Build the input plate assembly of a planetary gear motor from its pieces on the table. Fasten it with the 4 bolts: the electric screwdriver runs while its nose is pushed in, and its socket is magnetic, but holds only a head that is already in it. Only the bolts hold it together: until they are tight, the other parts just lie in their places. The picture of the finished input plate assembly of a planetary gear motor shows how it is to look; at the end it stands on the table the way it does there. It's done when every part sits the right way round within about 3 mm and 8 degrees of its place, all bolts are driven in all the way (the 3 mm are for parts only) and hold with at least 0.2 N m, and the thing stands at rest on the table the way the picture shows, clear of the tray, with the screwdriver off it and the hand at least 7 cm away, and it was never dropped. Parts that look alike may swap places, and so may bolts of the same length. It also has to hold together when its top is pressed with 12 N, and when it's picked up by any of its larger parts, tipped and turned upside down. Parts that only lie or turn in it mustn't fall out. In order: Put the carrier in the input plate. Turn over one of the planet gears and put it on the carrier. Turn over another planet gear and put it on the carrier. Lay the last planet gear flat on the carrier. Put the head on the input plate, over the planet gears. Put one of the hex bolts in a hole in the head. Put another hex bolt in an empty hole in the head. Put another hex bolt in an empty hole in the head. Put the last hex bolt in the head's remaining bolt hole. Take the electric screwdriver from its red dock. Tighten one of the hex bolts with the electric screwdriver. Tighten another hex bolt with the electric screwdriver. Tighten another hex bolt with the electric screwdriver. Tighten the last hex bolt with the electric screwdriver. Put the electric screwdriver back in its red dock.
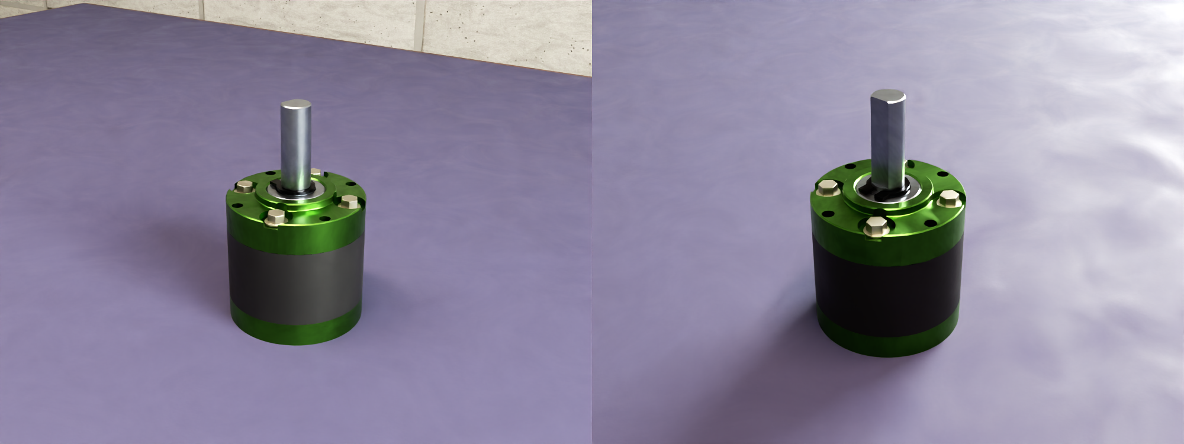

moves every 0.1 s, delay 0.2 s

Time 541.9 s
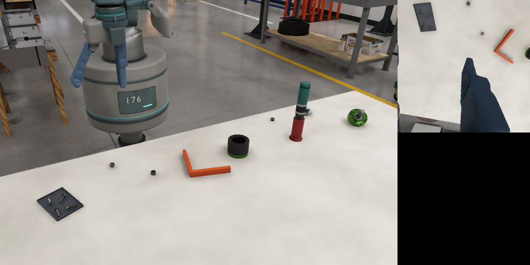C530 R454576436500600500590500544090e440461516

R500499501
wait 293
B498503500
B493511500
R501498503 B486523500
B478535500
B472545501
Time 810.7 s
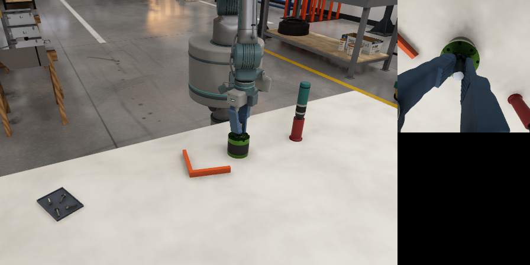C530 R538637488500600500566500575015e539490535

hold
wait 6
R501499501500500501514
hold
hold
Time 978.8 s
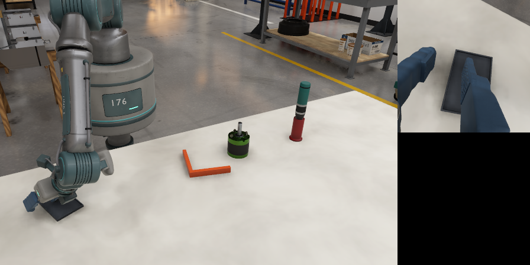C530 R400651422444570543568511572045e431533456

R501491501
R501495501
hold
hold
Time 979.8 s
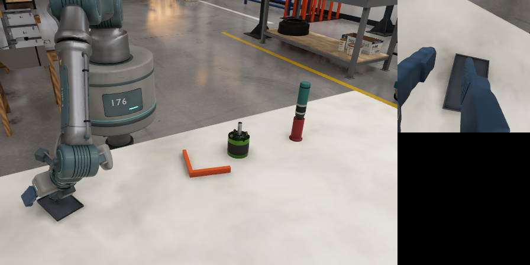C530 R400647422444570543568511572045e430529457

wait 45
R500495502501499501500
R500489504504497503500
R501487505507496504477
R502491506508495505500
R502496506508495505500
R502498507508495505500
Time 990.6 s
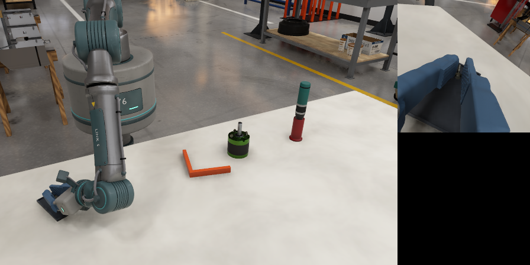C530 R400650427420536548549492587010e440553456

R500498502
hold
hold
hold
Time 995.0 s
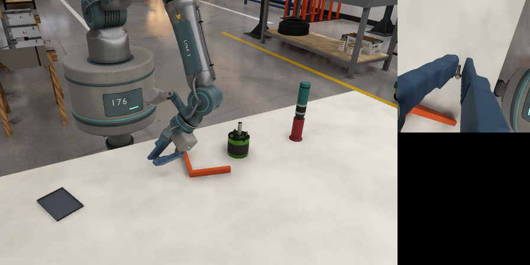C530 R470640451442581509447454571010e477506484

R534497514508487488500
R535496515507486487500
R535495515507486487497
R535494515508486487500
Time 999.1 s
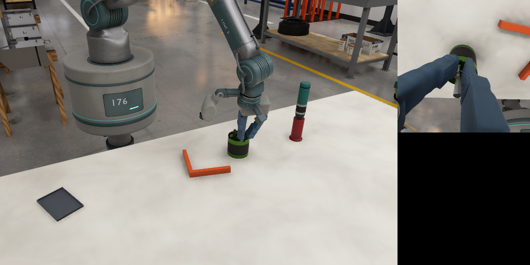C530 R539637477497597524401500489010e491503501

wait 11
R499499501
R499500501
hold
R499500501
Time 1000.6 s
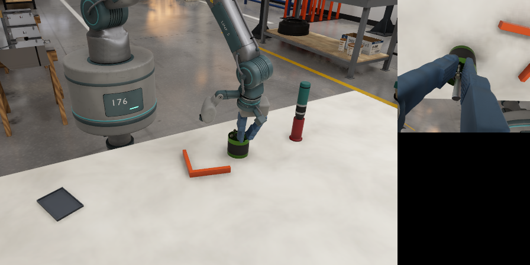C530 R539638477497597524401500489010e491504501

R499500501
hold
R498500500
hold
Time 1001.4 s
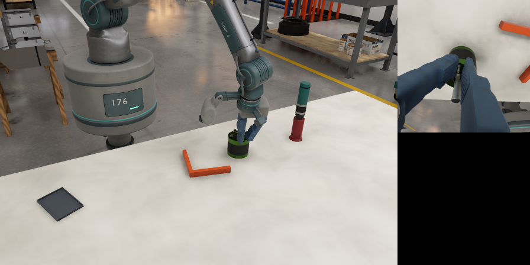C530 R539639477497597524401500489010e491504500

R499500501
hold
R498500501
R498500500
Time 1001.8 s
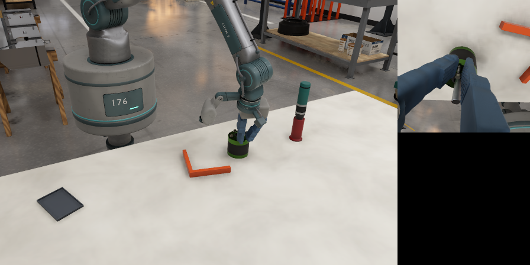C530 R539640477497597524401500489010e491505500

hold
R499499500500500500497
hold
hold
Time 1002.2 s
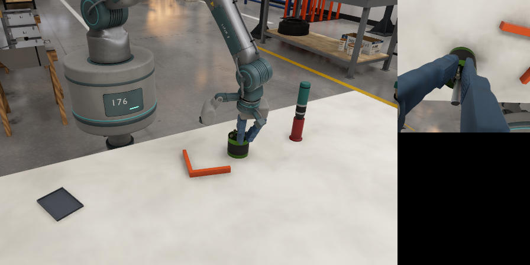C530 R539640477497597524401500489010e491505500

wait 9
R498499501500500499514
R498499501500500499506
hold
hold
hold
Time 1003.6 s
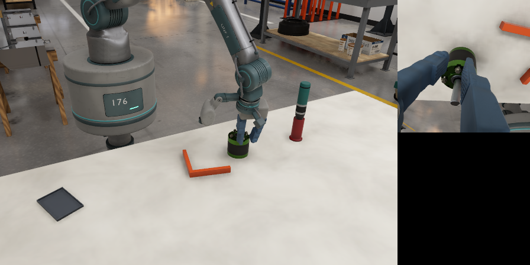C530 R538640477498597523401500489020e491505500

hold
hold
hold
R499498500
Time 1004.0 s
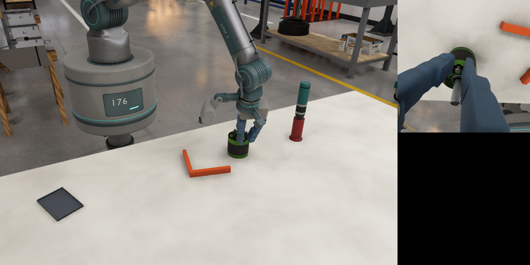C530 R538640477498597524401500489016e491505500

R498497500
R498495500
R498492501
R499490501
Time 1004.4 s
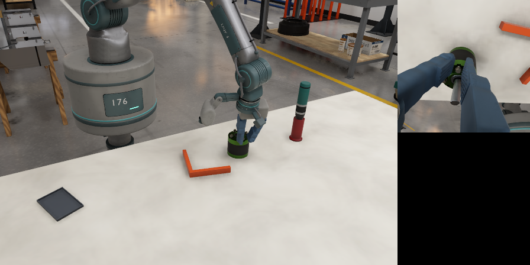C530 R538640477498597524401500489016e491504500

R499488501
R499488500
R499492500
hold
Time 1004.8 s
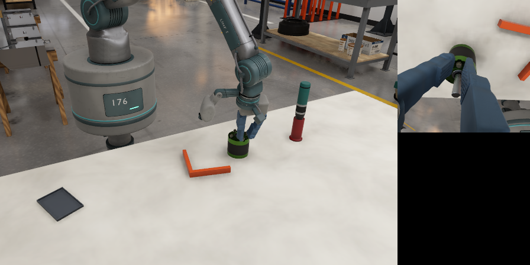C530 R538636478498597523401500489016e490502501

hold
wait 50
R500493500
R503486500
R508476498499499500500
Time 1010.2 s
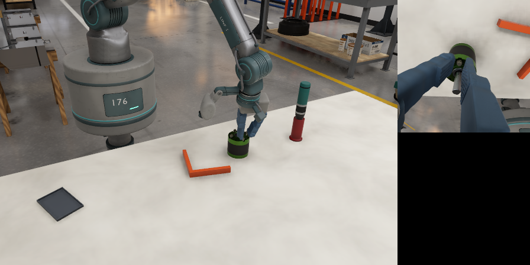C530 R538635477498597524401500489016e490501501

R513469497498499500536
R519462495498499500500
R524458494497499499500
R527456493496499499500
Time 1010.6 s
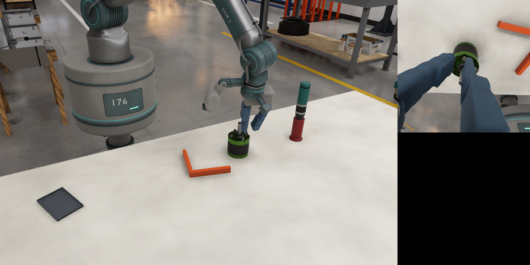C530 R542627477498597522401500488016e489498503

R528457495496499499500
R531460498496498499500
R534464503496498499500
R537471511495498499500
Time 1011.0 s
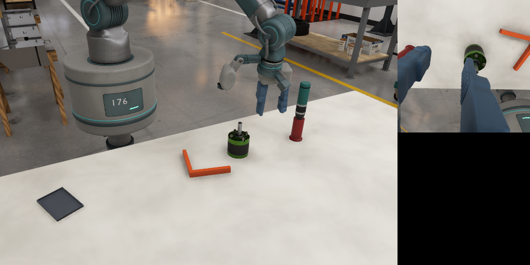C530 R553610474498598517401500487052e489494508

R540478518495498499500
R540487525495498499500
R539494530495499498500
R533498536496499498500
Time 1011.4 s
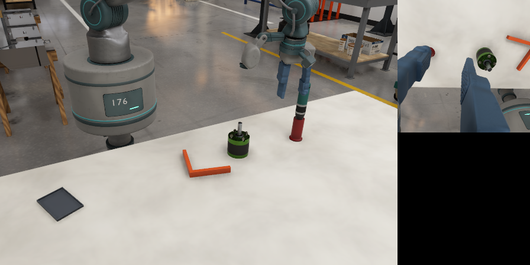C530 R568598477498599511401500484052e494495513

R526497541496498498500
R516498542496498499500
R508498542497499499500
R503500537498499499500
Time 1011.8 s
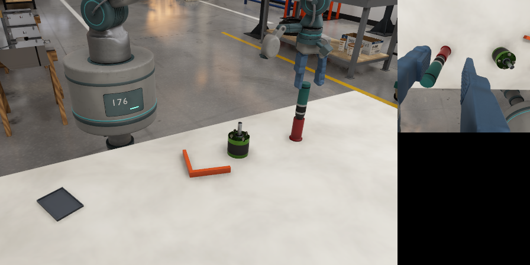C530 R583597491499600504402500482052e500499522

R501502531
R500506523
R499509514
R499507507500500500500
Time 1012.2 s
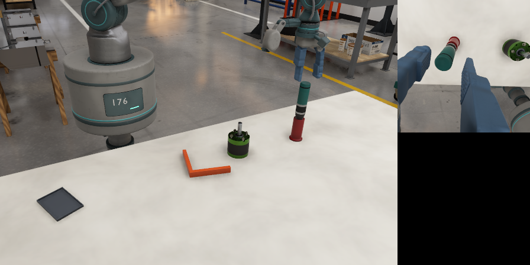C530 R586597506500600501402500480052e502496531

hold
R498499501
hold
hold
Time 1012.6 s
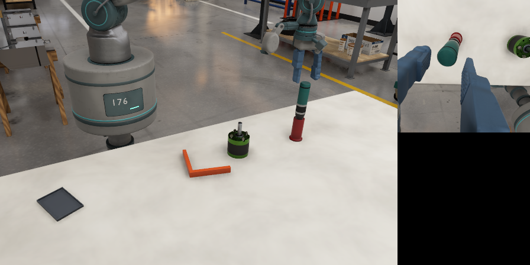C530 R586601510500600500402500480052e502497533

hold
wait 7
R500500500500500499496
R502506501
R505514501
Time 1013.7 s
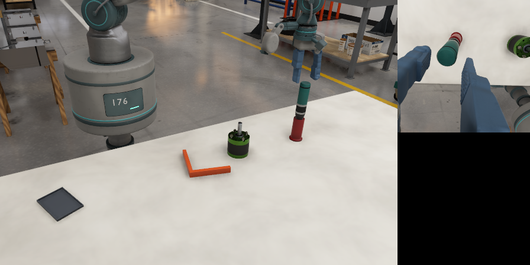C530 R586601510500600501402500480052e502497533

R505522502
R503526501499500500500
R500527501
R499526501
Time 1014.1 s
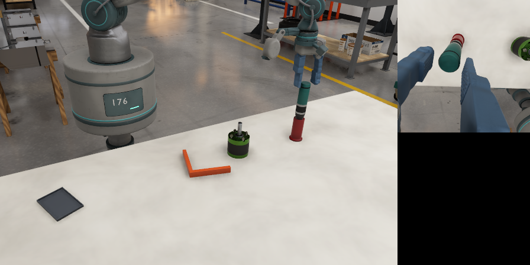C530 R588606510501600501402501480048e505501532

R499524501
R499523501
R499519500
R498517500
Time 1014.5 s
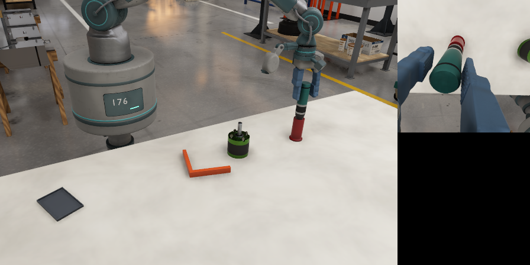C530 R589618510500600500402500480048e508507532

R498514500
R498513500
R499511500
R499508500
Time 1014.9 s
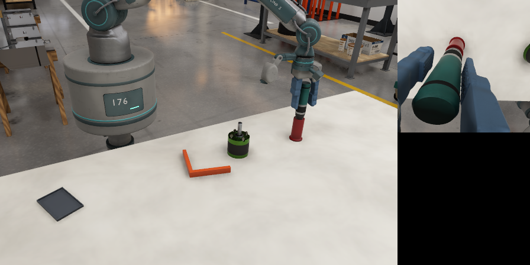C530 R589626510500600500402500480048e510511531

R500505501
R501503501
hold
hold
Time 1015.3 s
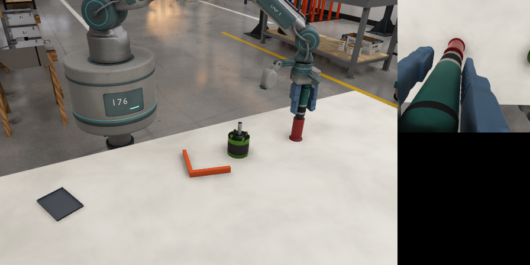C530 R589630510500600500402500480048e511514531

R499500500500500500460
R499500500500500500460
R499500500500500500460
R497500500500500501490
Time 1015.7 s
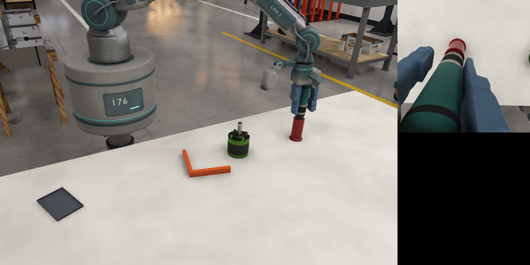C530 R590630510501600500402501480042e511514531

R497500500500500501490
R497500501500500500490
hold
R497498501
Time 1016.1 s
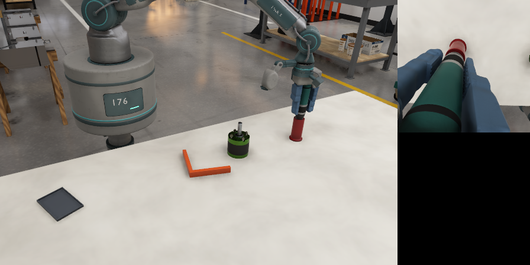C530 R590630510501600500402501480035e511515531

R497496501500500501500
R497493501
R497489501
R498483501
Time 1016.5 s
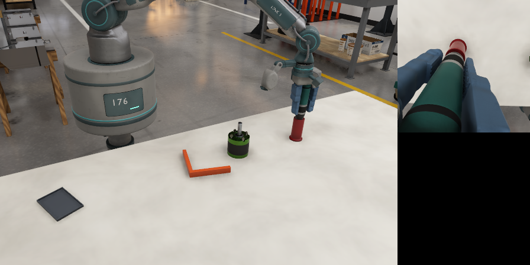C530 R590630510501600500402501480035e511514531

R499478500
R500473500
R500469500
R499466500
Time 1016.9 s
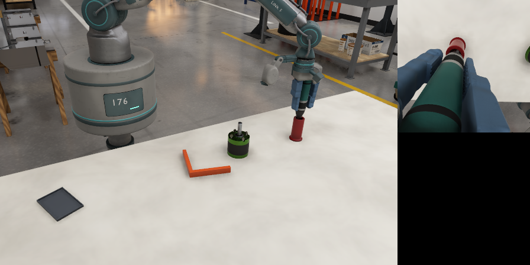C530 R589625510500600500402500480035e510512531

R498466500
R498470500
R499476501
R499482501
